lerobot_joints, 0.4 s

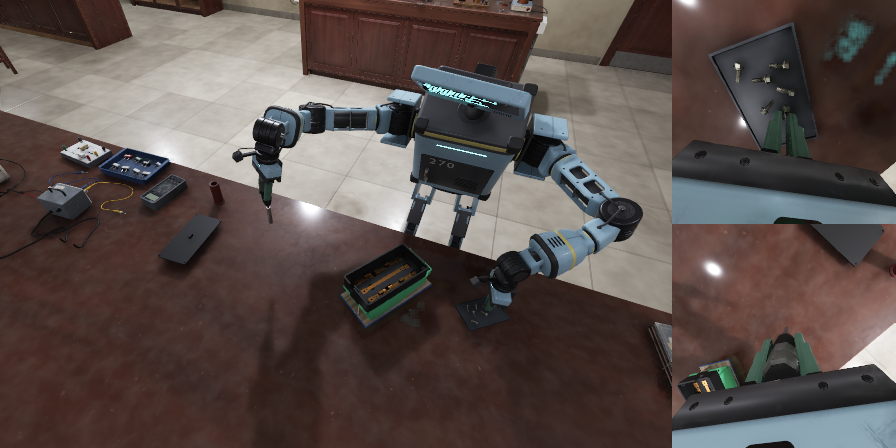R joints 129 58 -78 66 -102 102 -139, 590 -534 297, 17 -12 -98, -58 -82 0, 29. L joints 119 41 -111 97 -93 69 -24, 519 229 21, 0 0 -100, -99 -16 0, 7. Torso joints 382. Base. Camera 1265 -17 1009, -65 -26 -72, -39 92 1
{"right_j1.pos": 128.7, "right_j2.pos": 58.1, "right_j3.pos": -78.0, "right_j4.pos": 66.2, "right_j5.pos": -101.9, "right_j6.pos": 102.0, "right_j7.pos": -139.1, "right_grip.pos": 26, "left_j1.pos": 118.7, "left_j2.pos": 41.3, "left_j3.pos": -111.1, "left_j4.pos": 97.3, "left_j5.pos": -92.8, "left_j6.pos": 69.0, "left_j7.pos": -24.1, "left_grip.pos": 7, "t1.pos": 382.2, "forward.pos": 0.0, "left.pos": 0.0, "turn_left.pos": 0.0}

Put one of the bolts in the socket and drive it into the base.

{"right_j1.pos": 128.8, "right_j2.pos": 58.1, "right_j3.pos": -78.0, "right_j4.pos": 66.2, "right_j5.pos": -101.9, "right_j6.pos": 102.1, "right_j7.pos": -139.0, "right_grip.pos": 17, "left_j1.pos": 118.0, "left_j2.pos": 40.7, "left_j3.pos": -111.1, "left_j4.pos": 96.7, "left_j5.pos": -93.2, "left_j6.pos": 68.5, "left_j7.pos": -24.0, "left_grip.pos": 8, "t1.pos": 382.2, "forward.pos": 0.0, "left.pos": 0.0, "turn_left.pos": 0.0}
